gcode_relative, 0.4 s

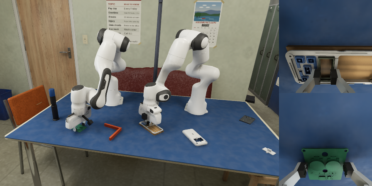R 508 -440 19, -3 -8 -100, 96 -28 -1, 64. L 380 9 29, 0 0 -100, 68 73 0, 17. Camera 1489 128 681, -92 -16 -36, -18 98 2

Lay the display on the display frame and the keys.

T1 G91 G1 X0.0 Y0.0 Z0.0 A0.0 B0.0 C0.0 S56.6
T2 G91 G1 X0.0 Y0.0 Z0.0 A0.0 B0.0 C0.0 S16.8
